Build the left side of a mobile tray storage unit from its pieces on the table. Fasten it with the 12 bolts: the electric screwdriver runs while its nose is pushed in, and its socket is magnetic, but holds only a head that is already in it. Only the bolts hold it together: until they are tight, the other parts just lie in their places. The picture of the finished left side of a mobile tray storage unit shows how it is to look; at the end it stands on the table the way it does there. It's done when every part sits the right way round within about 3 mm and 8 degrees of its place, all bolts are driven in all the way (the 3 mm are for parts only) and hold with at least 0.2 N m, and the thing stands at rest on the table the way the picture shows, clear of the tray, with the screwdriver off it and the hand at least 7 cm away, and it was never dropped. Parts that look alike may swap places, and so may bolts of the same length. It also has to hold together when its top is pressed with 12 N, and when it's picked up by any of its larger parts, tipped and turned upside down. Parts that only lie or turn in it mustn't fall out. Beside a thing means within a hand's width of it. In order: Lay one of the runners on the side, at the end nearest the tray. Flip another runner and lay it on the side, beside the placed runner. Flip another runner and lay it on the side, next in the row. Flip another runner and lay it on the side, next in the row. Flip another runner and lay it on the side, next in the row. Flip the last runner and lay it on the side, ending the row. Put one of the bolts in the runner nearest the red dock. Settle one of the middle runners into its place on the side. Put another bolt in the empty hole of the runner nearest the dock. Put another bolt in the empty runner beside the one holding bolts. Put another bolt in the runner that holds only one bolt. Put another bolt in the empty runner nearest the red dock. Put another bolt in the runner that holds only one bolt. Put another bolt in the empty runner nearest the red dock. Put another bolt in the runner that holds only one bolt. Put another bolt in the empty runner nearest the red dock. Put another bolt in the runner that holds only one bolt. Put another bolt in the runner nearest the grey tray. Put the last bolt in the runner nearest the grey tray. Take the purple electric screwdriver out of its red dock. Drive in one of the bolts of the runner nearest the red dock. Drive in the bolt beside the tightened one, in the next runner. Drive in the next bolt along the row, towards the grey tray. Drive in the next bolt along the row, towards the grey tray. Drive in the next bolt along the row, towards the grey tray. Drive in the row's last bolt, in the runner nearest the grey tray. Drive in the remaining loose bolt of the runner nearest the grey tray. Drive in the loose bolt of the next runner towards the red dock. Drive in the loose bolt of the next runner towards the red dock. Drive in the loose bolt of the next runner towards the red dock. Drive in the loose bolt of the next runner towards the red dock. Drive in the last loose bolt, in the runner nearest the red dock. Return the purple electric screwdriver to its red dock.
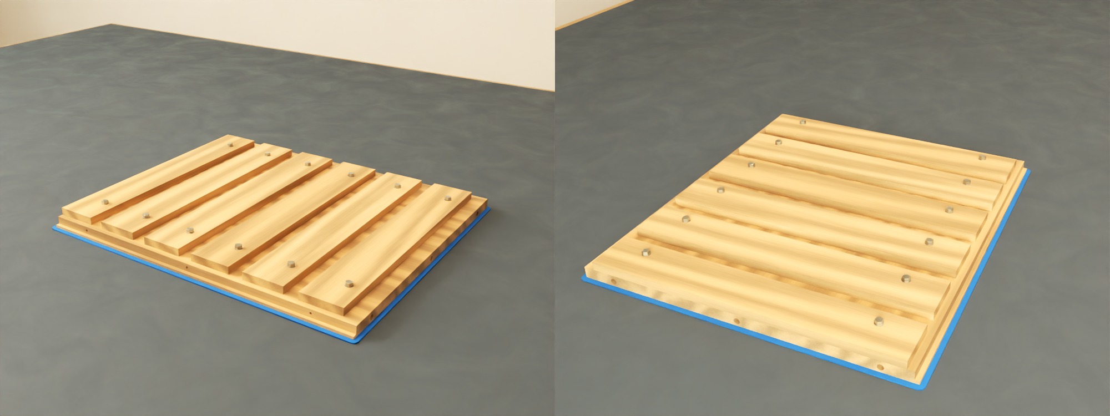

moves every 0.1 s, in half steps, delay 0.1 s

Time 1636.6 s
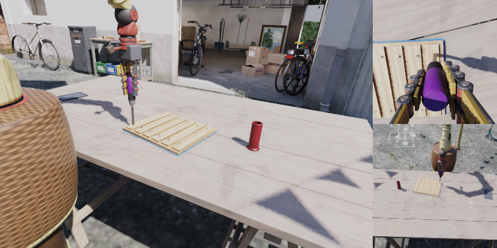C525 R444571468500600499421500561030e408419415

hold
hold
R497504497
hold
hold
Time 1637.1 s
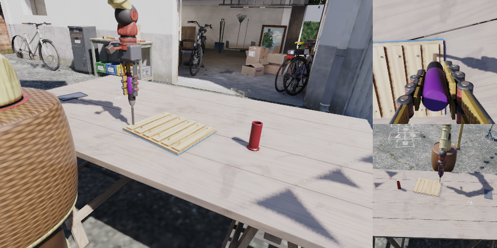C525 R445571468499600499421500561030e408419415

R499504496
hold
hold
hold
hold
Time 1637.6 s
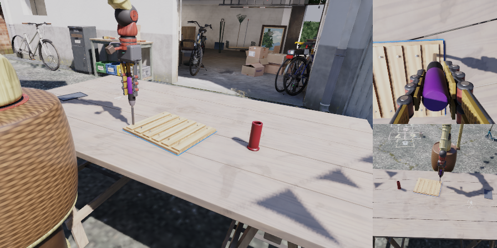C525 R445571468499600499421500561030e408419415

R497504497
hold
hold
R500504497
hold
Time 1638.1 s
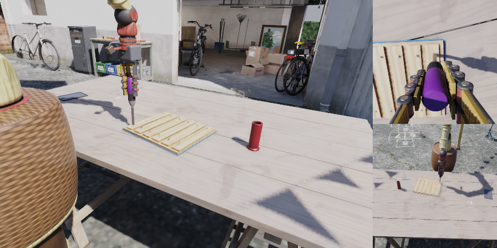C525 R444571468500600499421500561030e408419415

R499504496
hold
R497504497
hold
hold
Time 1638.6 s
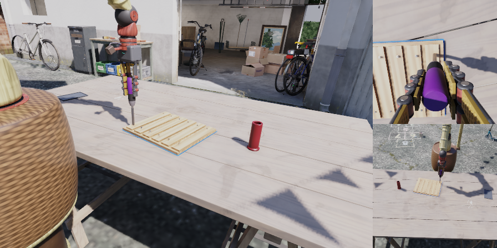C525 R445571468499600499421500561030e408420415

R499504496
hold
hold
hold
hold
